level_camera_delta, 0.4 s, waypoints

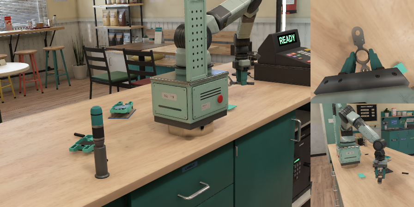R 434 465 2103, 0 100 -2, 29 -1 -96, 40. Camera 552, -1 26 97, 100 5 0

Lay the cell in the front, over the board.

R366483473496550499490
